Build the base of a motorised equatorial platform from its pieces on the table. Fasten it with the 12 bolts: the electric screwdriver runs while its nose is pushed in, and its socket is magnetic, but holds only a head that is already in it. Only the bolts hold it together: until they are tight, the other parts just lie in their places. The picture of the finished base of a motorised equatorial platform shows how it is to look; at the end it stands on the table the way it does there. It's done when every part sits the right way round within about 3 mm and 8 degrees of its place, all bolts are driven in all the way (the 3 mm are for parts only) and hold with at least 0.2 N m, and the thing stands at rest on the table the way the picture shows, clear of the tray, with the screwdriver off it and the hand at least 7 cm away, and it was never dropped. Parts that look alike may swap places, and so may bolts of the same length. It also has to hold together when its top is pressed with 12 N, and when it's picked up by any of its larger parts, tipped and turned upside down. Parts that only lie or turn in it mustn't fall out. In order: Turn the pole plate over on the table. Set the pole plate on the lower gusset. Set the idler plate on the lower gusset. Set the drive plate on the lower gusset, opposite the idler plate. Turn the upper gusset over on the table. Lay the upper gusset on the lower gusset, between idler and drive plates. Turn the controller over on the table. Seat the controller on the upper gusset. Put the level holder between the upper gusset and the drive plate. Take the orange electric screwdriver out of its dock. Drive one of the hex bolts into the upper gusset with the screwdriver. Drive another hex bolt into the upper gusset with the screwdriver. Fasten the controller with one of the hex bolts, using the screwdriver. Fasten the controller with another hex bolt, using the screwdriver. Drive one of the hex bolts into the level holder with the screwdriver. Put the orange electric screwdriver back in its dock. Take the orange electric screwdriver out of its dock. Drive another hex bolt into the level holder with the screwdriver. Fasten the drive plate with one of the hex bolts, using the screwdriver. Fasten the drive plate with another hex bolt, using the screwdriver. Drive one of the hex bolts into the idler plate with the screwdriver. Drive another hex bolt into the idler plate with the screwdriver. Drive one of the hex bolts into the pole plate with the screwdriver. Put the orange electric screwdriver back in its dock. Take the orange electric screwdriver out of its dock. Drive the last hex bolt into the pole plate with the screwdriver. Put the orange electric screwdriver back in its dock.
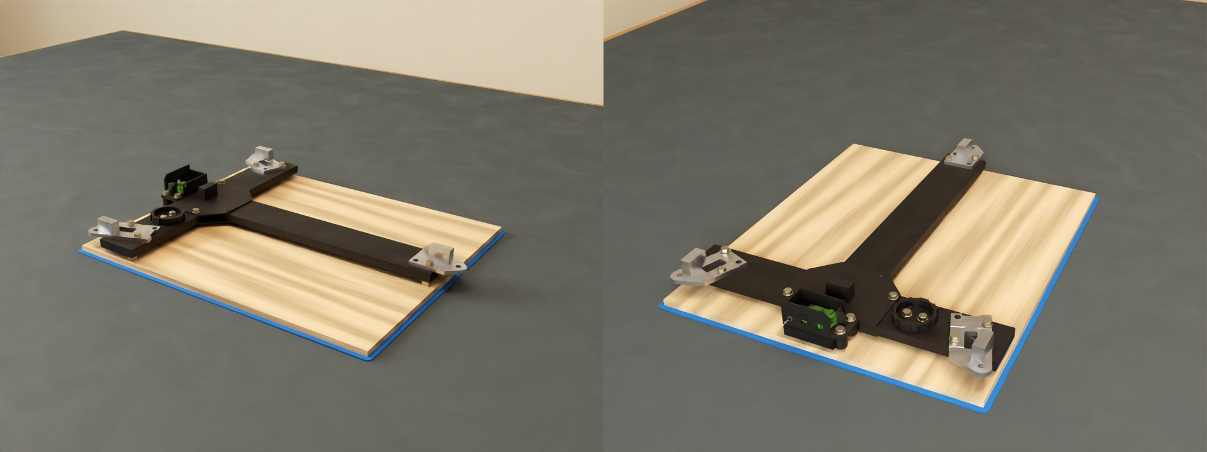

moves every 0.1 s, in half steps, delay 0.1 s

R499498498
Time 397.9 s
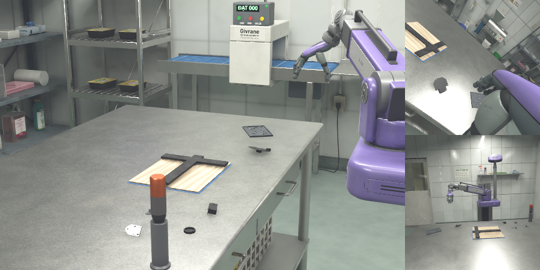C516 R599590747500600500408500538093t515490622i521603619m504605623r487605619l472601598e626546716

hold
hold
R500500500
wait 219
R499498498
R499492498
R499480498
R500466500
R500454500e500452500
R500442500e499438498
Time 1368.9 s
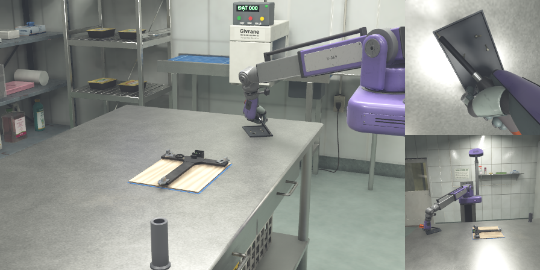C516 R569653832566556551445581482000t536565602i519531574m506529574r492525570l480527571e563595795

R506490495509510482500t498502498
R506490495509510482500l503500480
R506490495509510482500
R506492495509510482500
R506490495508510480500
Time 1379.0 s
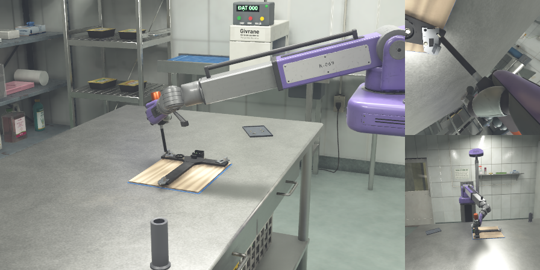C516 R468624742524522595413547511000t536566601i519531574m506529574r492525570l480527571e503590690

R503496501497500499500
hold
Ri501499496
hold
hold
hold
hold
Rt499502499
hold
hold
Ri501500496
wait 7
Rt498503499r499503483
Rm499500499
hold
hold
Rm500500499
hold
hold
hold
Rm501500499r500503483
hold
Ri500499496
hold
hold
hold
Rt498502499
hold
hold
hold
Rm499500499
hold
R503498501i501498497
R504500500497500504500
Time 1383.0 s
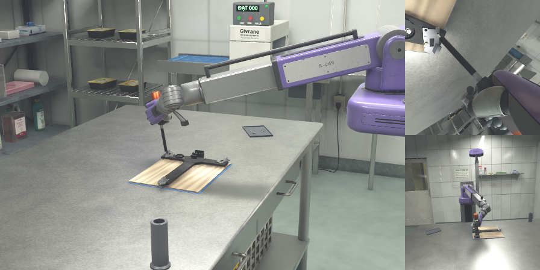C516 R468624742524522594413548511000t536565602i519532573m505529574r492525570l480527571e503590690

R504500500
R503500501
R501500502i501499496m501500499
R502500504
R500500504
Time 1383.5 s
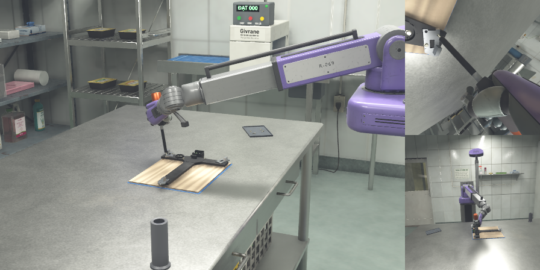C516 R468625742524523594412547511000t536565602i519531574m505529574r492525570l480527571e503591691

hold
R503496501501500502500r499503483
R508492494506500508500
R514490487512500512500
R517488481517500516500i501500496
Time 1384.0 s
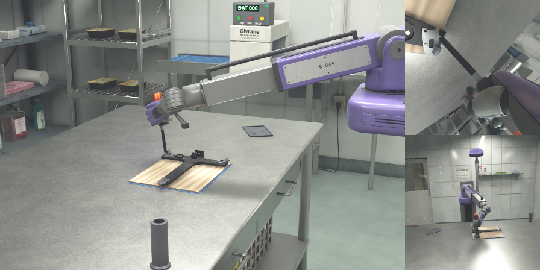C516 R468625742523520595411544512000t536565602i519531574m506529574r492525570l480527571e504592690

R518488478518502516500
R518490478518502514500
R516492483512500512500
R509494491506500508500m499500499
Rt499503498r500503483
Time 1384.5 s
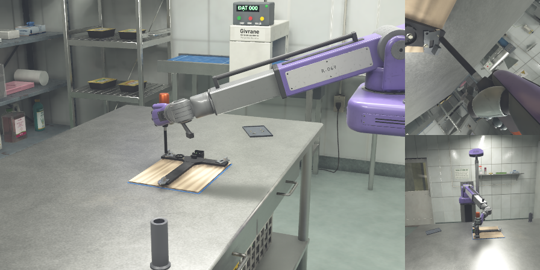C516 R472622737522509597406530518000t536565602i519532574m506529574r491525570l480527571e510597683

hold
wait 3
Rm501500499
R503498501498500501500
Rt498503499l504500481
R503496501
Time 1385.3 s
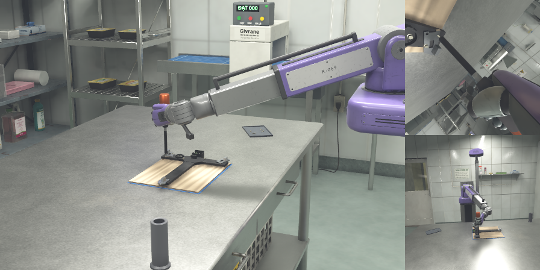C516 R472622736522508597406530518000t536565601i519532573m506529574r492525570l480527571e511598682

hold
Rl503500481
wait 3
Ri501499497
Rm499500499
hold
hold
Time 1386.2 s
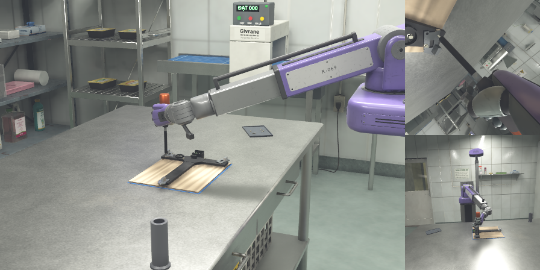C516 R472622736522508597406530518000t536565602i519532574m506529574r492525570l480527571e511598682

hold
Rl502500481
hold
hold
Rm501500499l503500481
hold
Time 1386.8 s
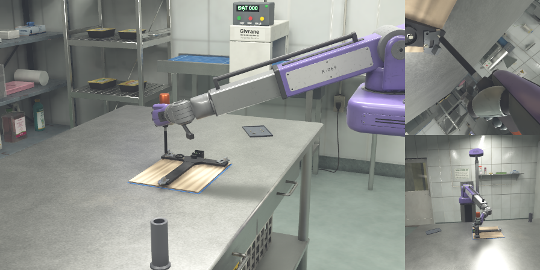C516 R472622736522508597406530518000t536565602i519532574m505529574r492525570l480527571e511598682

Ri500499496
Rt498504498
hold
hold
Rt498503498
hold
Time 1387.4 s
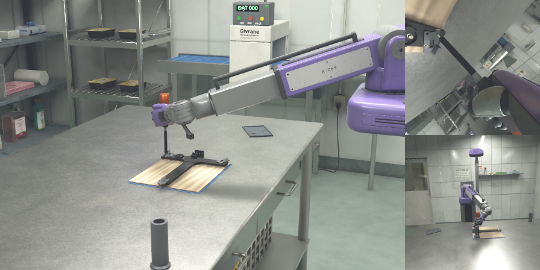C516 R472622736522508597406530518000t536566602i519532574m506529574r492525570l480527571e511598682

hold
Rr499503483
hold
Ri501498496
Rm499500499
R504500503
R506504504i501499496
R504502505
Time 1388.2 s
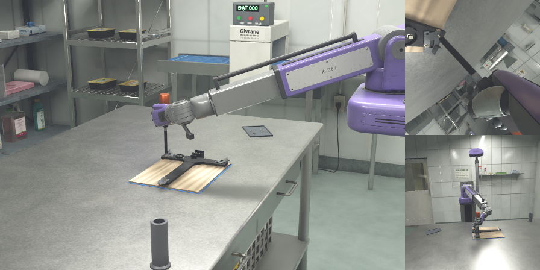C516 R472622737522508597406530518000t536565602i519531574m505529574r491525570l480527571e511598682

R503500507
R501500506r500503483
R500500504m501500499
R498500501
R499500498
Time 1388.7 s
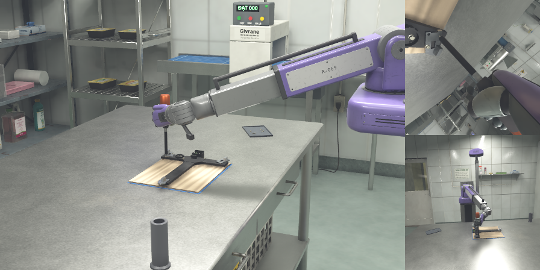C516 R472623737522509597406530518000t536565602i519531573m505529574r492525570l480527571e511599683

R503498496t498503499
R505498497
R506500499
R507500501
R506500504
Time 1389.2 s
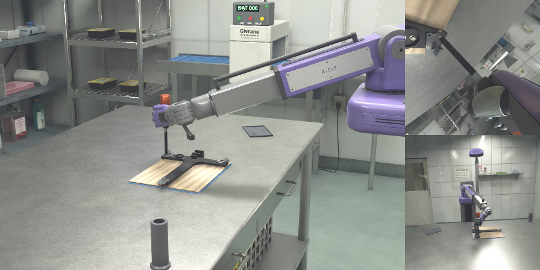C516 R473623737522509597406530518000t536565602i519531574m506529574r492525570l480527570e511599682

R504500505t498503498
R503500505i501500496
R500500504
R499502503
Rm499500498l504500481
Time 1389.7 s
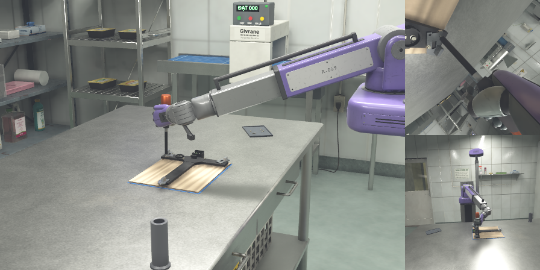C516 R473624737522510597406529518000t536565602i519532573m506529574r492525570l480527571e511599683

R501504502
R501504502
R503504501m500500499l503500481
R503504501
hold
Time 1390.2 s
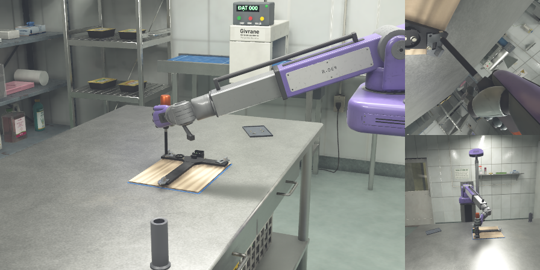C516 R473624737522510597406530518000t536565602i519532573m505529574r492525570l480527571e511599683

R501504502i501499496
hold
hold
Rm501500499
R503504501
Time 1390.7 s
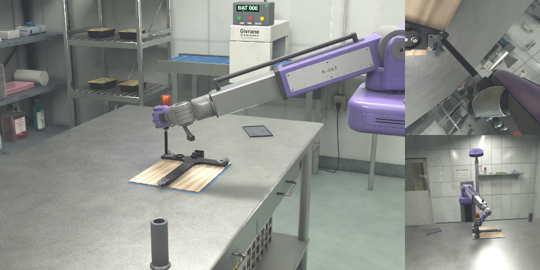C516 R473624737522510597406530518000t536565602i519532573m505529574r492525570l479527570e511599683

hold
hold
R501504502l503500481
hold
Rt499502499
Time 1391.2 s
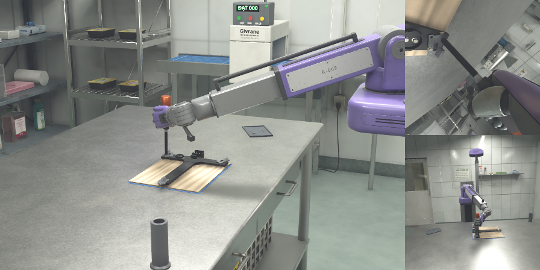C516 R473625737522510597406529518000t536565602i519532573m506529574r492525570l479527570e511600683

Rm500500499
Ri501498497
hold
hold
Ri501499496
